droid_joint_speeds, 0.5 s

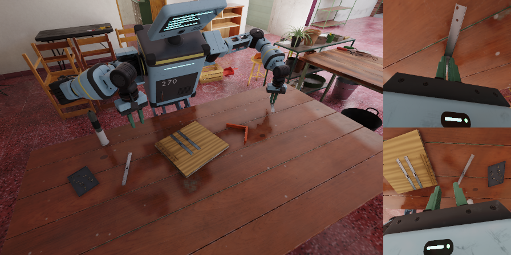R joints 123 61 -75 114 -79 107 41, 440 -302 287, 0 0 -100, 26 -97 0, 30. L joints 73 100 -68 105 90 -67 -31, 339 582 76, 1 1 -100, -61 -79 -1, 7. Torso joints 402. Base. Camera 1071 -325 766, -69 29 -66, 41 91 -3

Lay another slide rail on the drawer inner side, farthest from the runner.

[0.01, 0.00, 0.00, 0.00, 0.00, 0.01, 0.00, 0.73, 0.08, -0.21, 0.06, 0.56, -0.28, -0.20, -0.13, 1.00, -0.002, 0.000, 0.000, 0.000]
